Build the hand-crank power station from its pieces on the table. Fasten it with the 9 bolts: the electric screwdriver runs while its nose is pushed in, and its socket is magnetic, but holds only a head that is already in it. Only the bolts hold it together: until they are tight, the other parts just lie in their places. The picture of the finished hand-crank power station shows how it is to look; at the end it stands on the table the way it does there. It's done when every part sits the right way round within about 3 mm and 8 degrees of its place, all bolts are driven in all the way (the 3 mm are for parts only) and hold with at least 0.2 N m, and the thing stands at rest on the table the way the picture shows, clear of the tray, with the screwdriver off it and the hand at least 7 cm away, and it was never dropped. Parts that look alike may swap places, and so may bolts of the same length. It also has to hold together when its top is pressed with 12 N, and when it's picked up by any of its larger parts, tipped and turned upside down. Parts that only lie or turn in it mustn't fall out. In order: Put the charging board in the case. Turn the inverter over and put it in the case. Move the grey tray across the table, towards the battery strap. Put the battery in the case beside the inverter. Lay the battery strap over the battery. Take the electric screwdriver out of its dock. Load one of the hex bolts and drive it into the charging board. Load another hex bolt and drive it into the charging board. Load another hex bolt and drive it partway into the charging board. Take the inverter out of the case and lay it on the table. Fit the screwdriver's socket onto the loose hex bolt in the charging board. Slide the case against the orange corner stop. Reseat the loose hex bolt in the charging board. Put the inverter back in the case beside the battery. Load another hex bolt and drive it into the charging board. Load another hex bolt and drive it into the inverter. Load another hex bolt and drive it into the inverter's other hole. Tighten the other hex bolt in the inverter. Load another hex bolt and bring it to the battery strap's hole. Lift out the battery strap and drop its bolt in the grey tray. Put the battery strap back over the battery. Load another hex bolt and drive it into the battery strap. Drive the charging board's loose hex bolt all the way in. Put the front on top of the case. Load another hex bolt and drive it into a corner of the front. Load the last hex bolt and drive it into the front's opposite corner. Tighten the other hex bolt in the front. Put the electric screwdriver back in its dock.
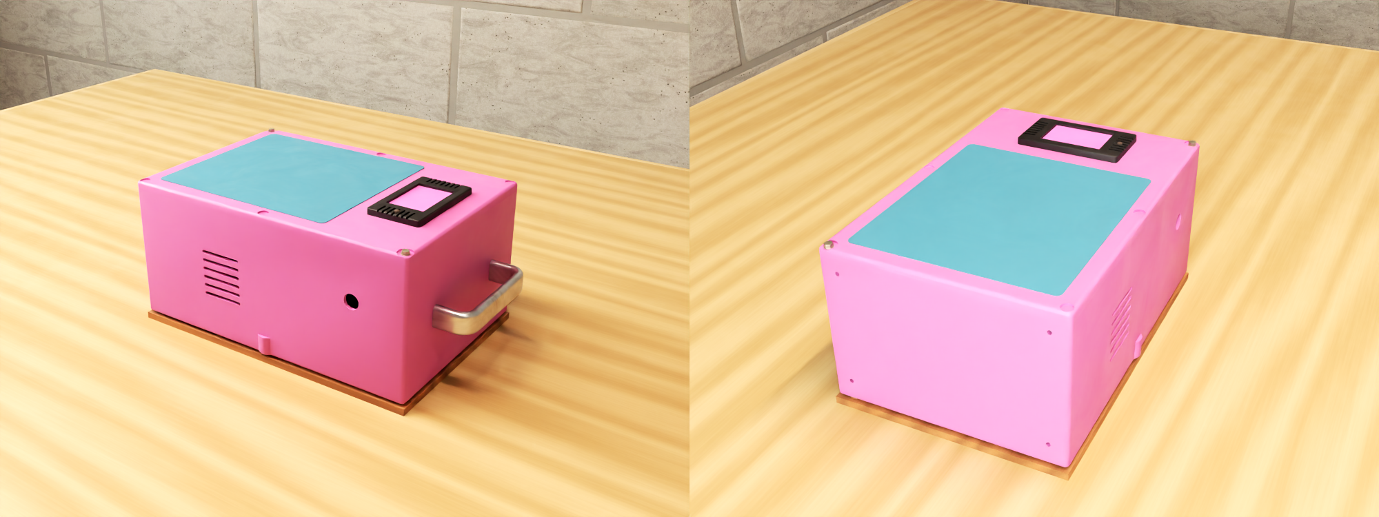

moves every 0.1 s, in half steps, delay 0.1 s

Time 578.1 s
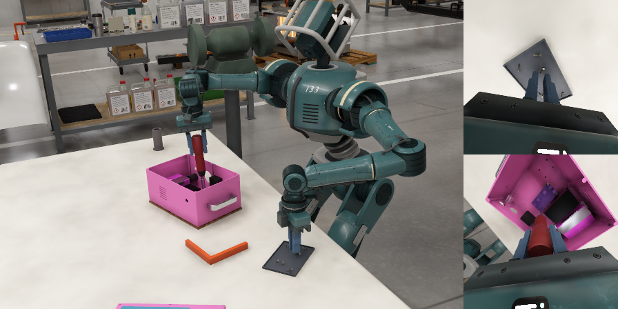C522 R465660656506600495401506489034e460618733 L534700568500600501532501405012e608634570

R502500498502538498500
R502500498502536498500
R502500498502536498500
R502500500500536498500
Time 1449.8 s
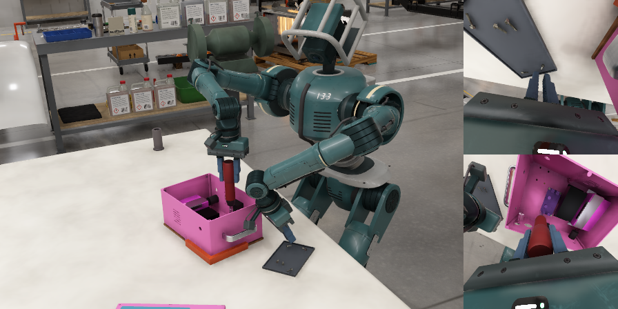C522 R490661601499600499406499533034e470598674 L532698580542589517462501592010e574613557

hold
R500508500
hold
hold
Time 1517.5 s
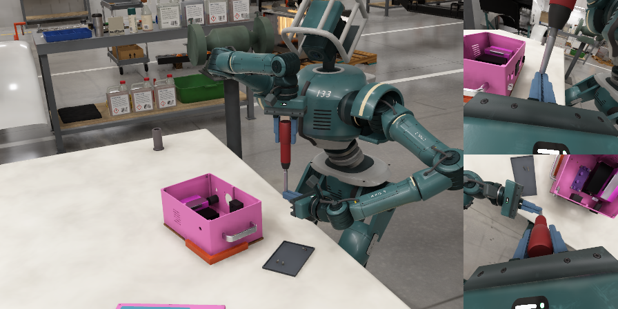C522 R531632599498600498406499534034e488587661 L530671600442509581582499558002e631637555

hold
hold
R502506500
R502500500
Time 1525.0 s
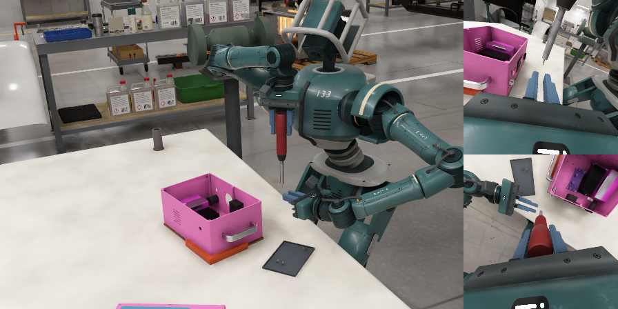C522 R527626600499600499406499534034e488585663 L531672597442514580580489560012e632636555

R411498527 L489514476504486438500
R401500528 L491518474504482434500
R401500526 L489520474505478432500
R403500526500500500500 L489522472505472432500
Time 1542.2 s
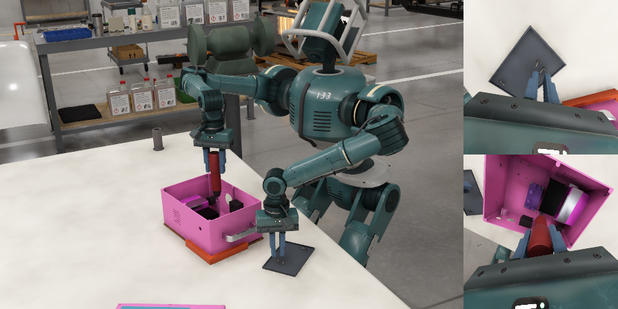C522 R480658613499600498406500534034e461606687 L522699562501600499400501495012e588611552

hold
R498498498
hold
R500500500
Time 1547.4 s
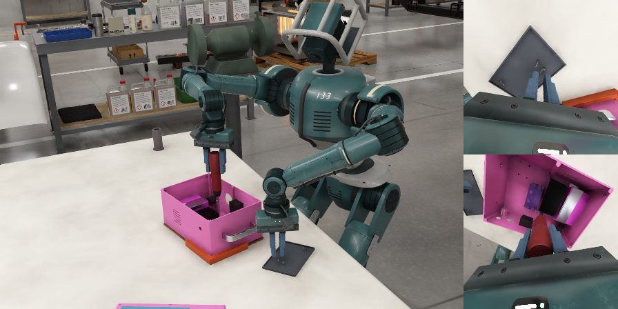C522 R480658613499600498406500534034e461606687 L522699562501600499400501495012e588611552

R498498500
R498502500
R500504500
R500498500500500500500
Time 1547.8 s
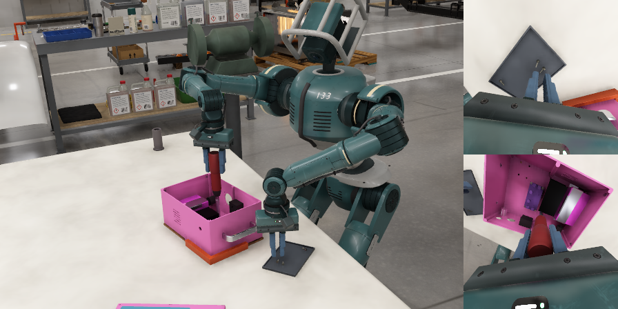C522 R480658613499600498406500534034e461606687 L522699562501600499400501495012e588611552

hold
hold
hold
hold
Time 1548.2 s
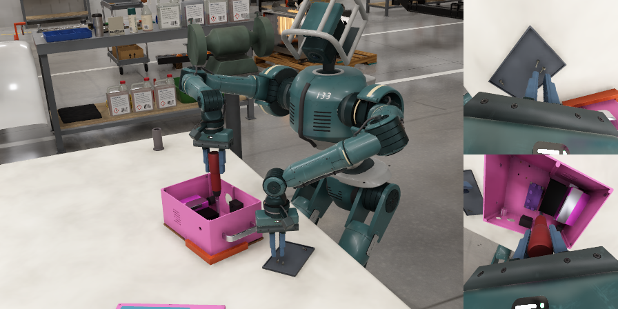C522 R480658613500600498406500534034e461606687 L522699562501600499400501495012e588611552

hold
hold
hold
hold
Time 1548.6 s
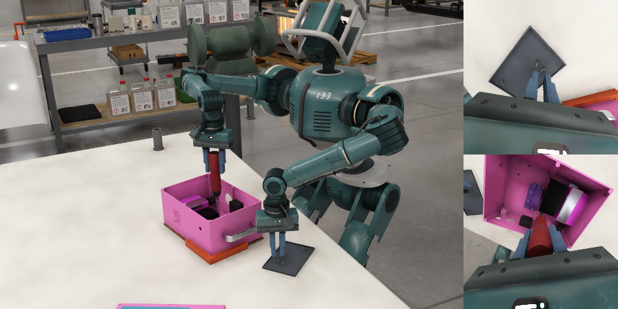C522 R480658613499600498406500534034e461606687 L522699562501600499400501495012e588611552

hold
hold
hold
hold
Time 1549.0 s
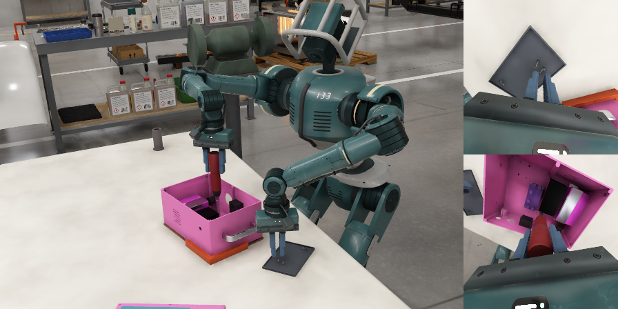C522 R480658613499600498406500534034e461606687 L522699562501600499400501495012e588611552

hold
hold
hold
hold
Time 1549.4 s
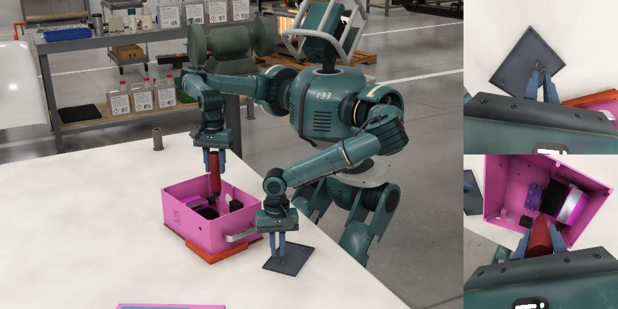C522 R480658613499600498406500534034e461606687 L522699562501600499400501495012e588611552

hold
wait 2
R498496500
hold
R498500500
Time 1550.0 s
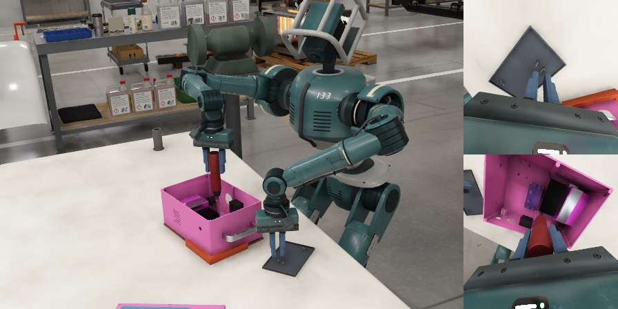C522 R480658613500600498406500534034e461606687 L522699562501600499400501495012e588611552

R498502500
R498504500500500502500
R500498500
hold
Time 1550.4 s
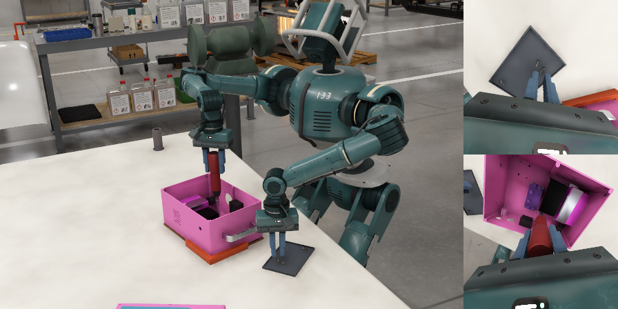C522 R479658613500600498406501534034e461606687 L522699562501600499400501495012e588611552

hold
hold
hold
hold
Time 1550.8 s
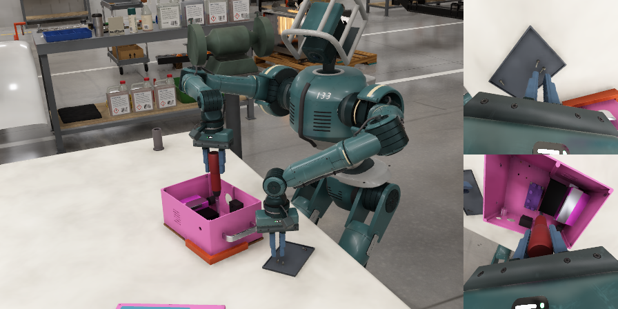C522 R480658613500600498406500534034e461606687 L522699562501600499400501495012e588611552

hold
hold
hold
hold
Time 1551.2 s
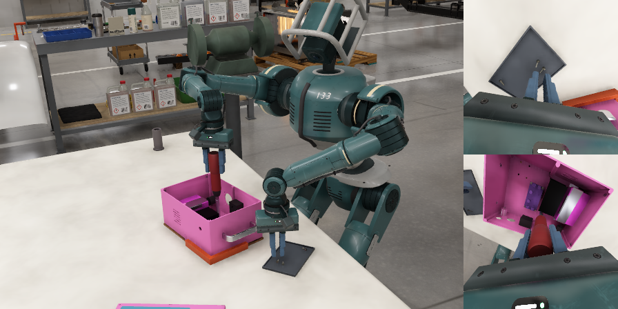C522 R480658613500600498406500534034e461606687 L522699562501600499400501495012e588611552

hold
hold
hold
hold
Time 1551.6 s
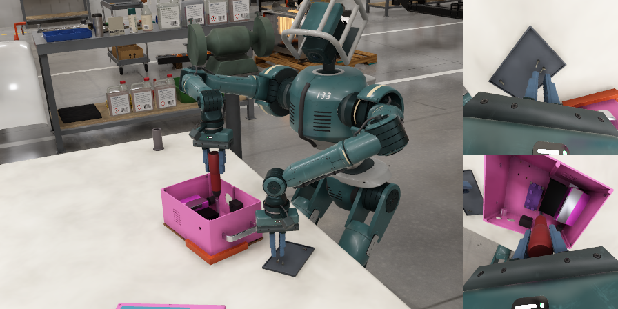C522 R480658613500600498406500534034e461606687 L522699562501600499400501495012e588611552

hold
hold
hold
hold
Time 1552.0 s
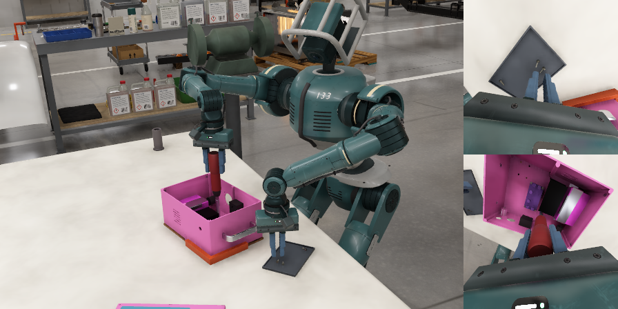C522 R480658613500600498406500534034e461606687 L522699562501600499400501495012e588611552

hold
hold
R500496500
R502496498
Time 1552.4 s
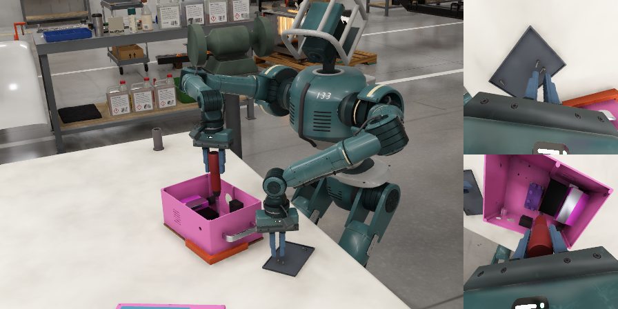C522 R479658613500600498406500534034e461606687 L522699562501600499400501495012e588611552

R502498498
R500502500
R500504500
R500504500
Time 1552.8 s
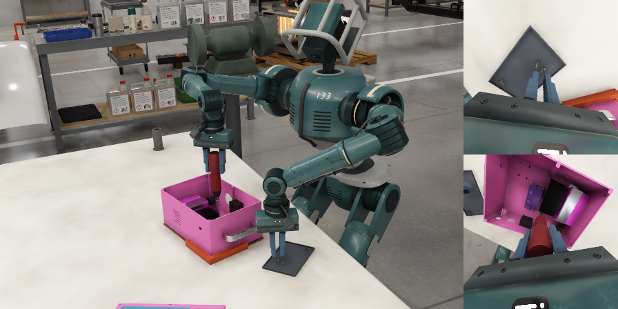C522 R480658612499600498406500534034e461606687 L522699562501600499400501495012e588611552

R500504500
R500504502
R500504500
R500504500
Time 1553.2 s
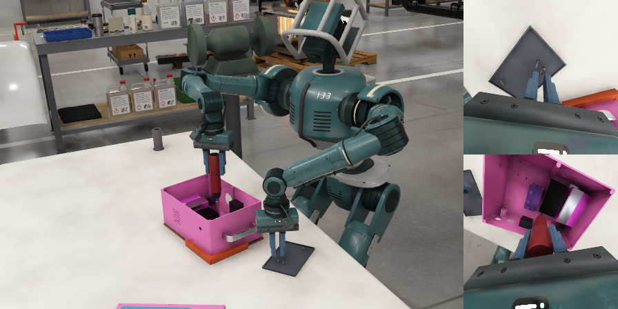C522 R480660612499600498406500534034e461607687 L522699562501600500400501495012e588611552

R500504498
R500498500
hold
hold
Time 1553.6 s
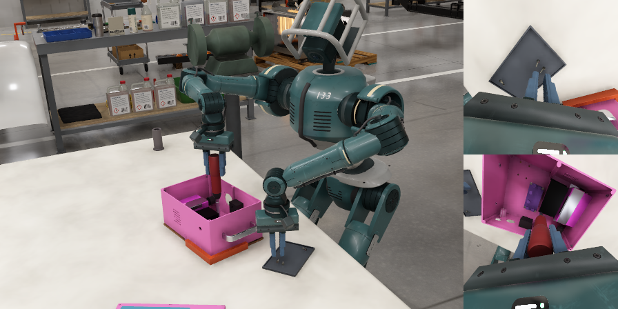C522 R480660612499600498406500534034e461607686 L522699562501600499400501495012e588611552

hold
hold
hold
hold
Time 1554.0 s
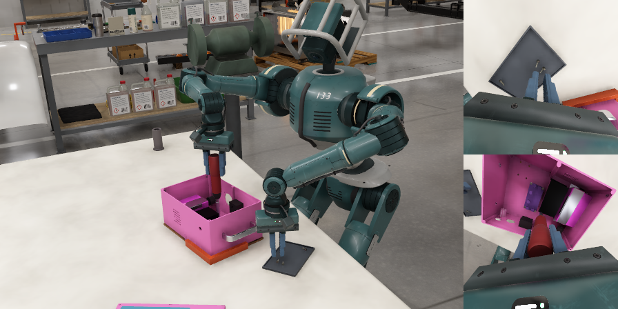C522 R480660612499600498406500534034e461607687 L522699562501600499400501495012e588611552

hold
hold
R498496500
hold
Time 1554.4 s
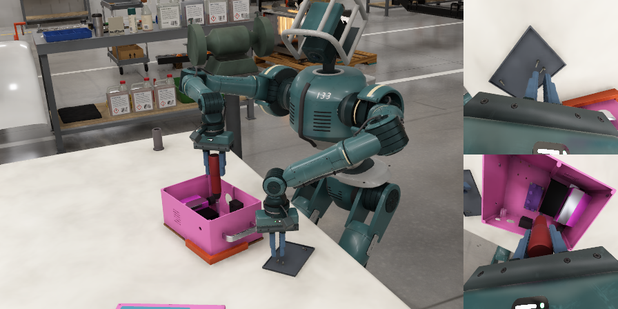C522 R480660612499600498406500534034e461607687 L522699562501600499400501495012e588611552

R500496500
hold
hold
hold
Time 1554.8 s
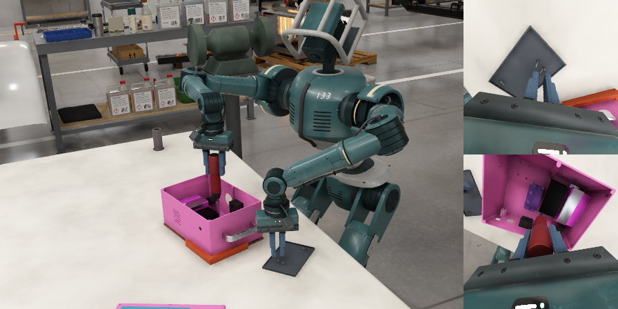C522 R480660612499600498406500534034e461607687 L522699562501600499400501495012e588611552

hold
hold
hold
hold
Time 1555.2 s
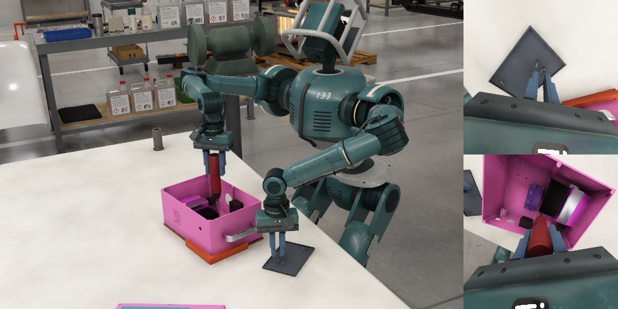C522 R480660612499600498406500534034e461607687 L522699562501600499400501495012e588611552

hold
hold
hold
hold
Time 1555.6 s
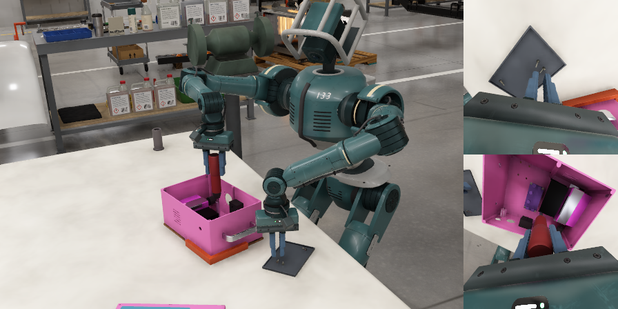C522 R480660612499600498406500534034e461607687 L522699562501600499400501495012e588611552

hold
hold
hold
hold
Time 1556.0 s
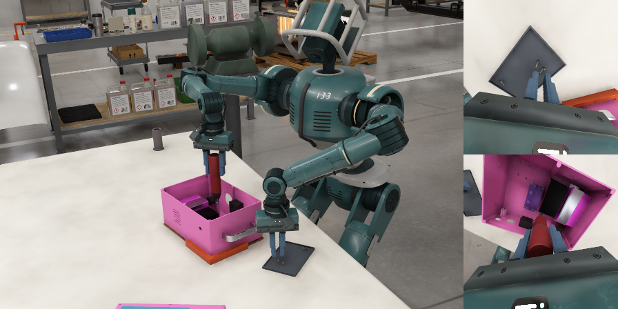C522 R480660612499600498406500534034e461607687 L522699562501600499400501495012e588611552

R502498500
hold
R504498500
hold
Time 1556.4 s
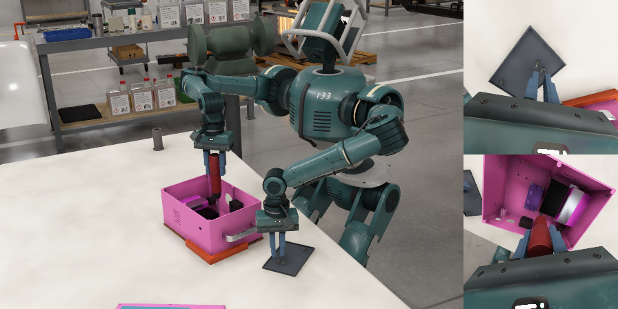C522 R480660612499600498406500534034e461607686 L522699562501600499400501495012e588611552

hold
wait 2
R500498500500500498500
hold
hold
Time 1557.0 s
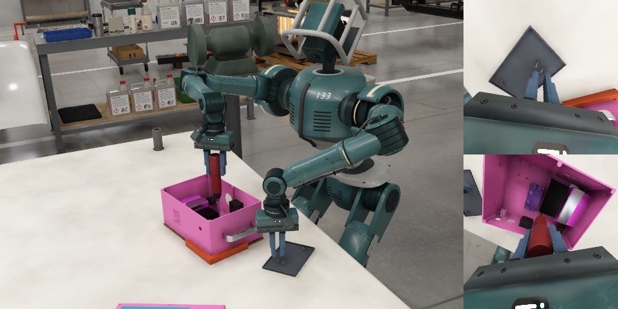C522 R480660612499600498406500534034e461607686 L522699562501600499400501495012e588611552

hold
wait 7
R500496500
R498496500
R498500500
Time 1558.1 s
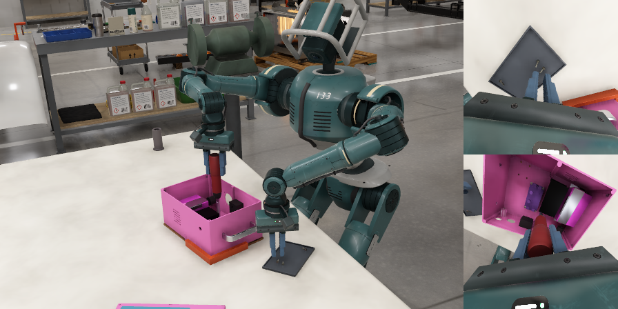C522 R480660612499600498406500534034e461607686 L522699562501600499400501495012e588611552

hold
R500502500
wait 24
R500504500
R500506500
hold
R498506500
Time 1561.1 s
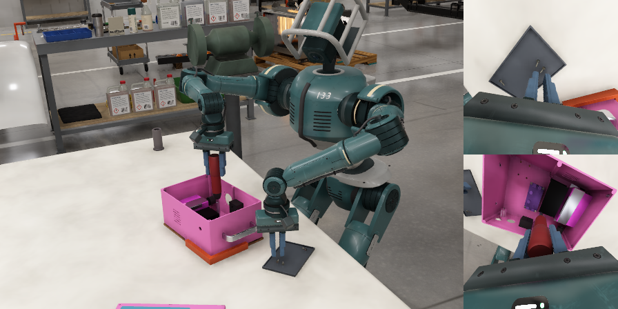C522 R480660612499600498406500534034e461607686 L522699562501600499400501495012e588611552

hold
R500508500
hold
R500506500
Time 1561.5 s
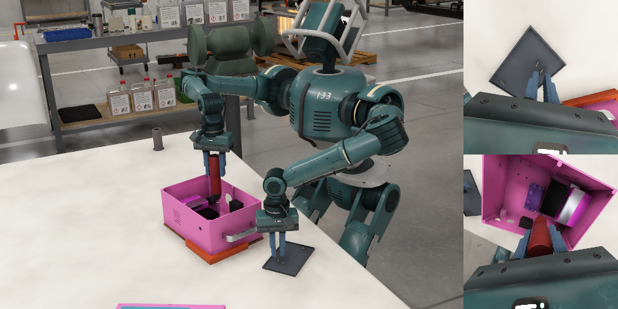C522 R480661612500600498406500534034e461607686 L522699562501600499400501495012e588611552

hold
hold
R498508500
hold
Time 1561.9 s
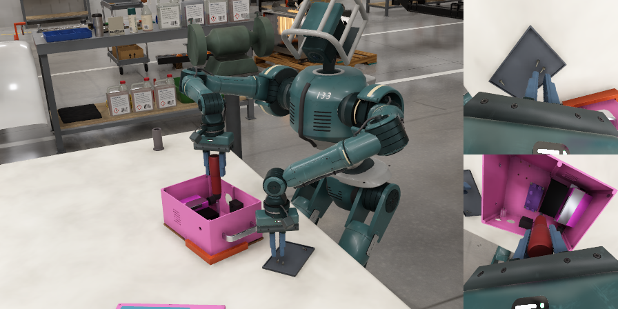C522 R480661612499600498406500534034e461607686 L522699562501600499400501495012e588611552

hold
hold
R500506500
hold
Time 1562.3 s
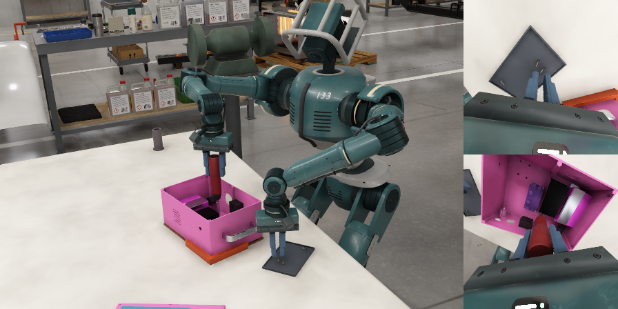C522 R480661612500600498406500534034e461608686 L522699562501600499400501495012e588611552

hold
R498508500
hold
hold
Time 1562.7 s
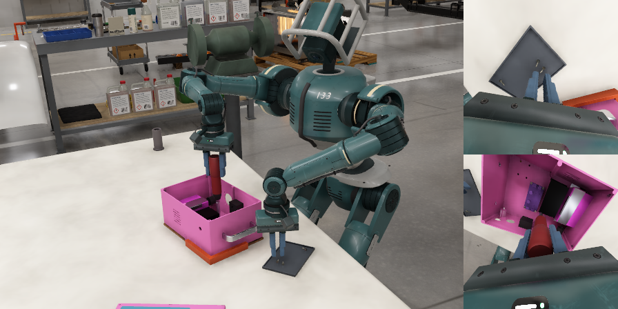C522 R480661612500600498406500534034e461607686 L522699562501600499400501495012e588611552

hold
hold
hold
hold
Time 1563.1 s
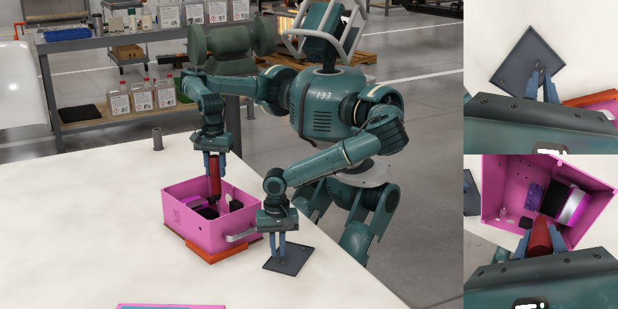C522 R480661612500600498406500534034e461608686 L522699562501600499400501495012e588611552

hold
hold
hold
hold
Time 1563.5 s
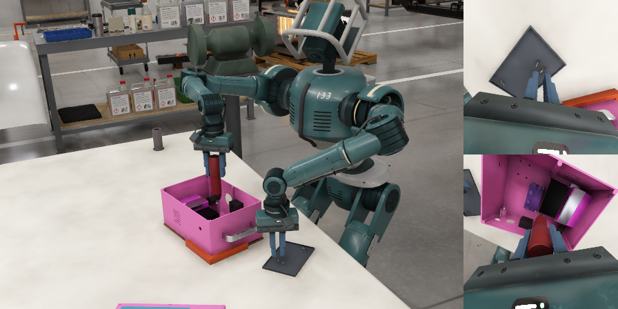C522 R480661612500600498406500534034e461608686 L522699562501600499400501495012e588611552

Re492550496
hold
R498510500
R498506500
